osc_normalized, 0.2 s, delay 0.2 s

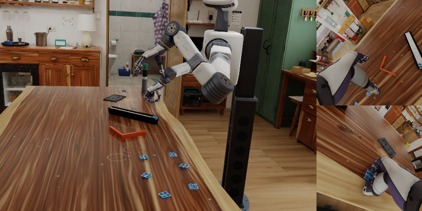R 422 -275 -3, -1 0 -100, 99 16 -1, 17, tips 17 25 105, 17 69 106, 6 43 71, -10 41 63, -21 39 57. L 381 356 306, 0 0 -100, -100 0 0, 96, tips 15 12 123, 21 -106 124, 4 -106 125, -13 -107 122, -28 -104 102. Base. Camera 229 1787 574, 7 -96 -28, -99 -9 5

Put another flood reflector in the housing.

[0.000, 0.000, 0.000, 0.000, 0.000, 0.000, 0.77, 0.000, 0.000, 0.000, 0.002, 0.010, 0.006, 0.000, 0.000, -0.016, 0.000, -0.001, -0.015, -0.001, 0.007, -0.008, 0.000, 0.000, 0.000, 0.000, 0.000, 0.000, -1.00, 0.000, 0.000, 0.000, 0.000, 0.000, 0.000, 0.000, 0.000, 0.000, 0.000, 0.000, 0.000, 0.000, 0.000, 0.000, 0.000, 0.000, 0.000]
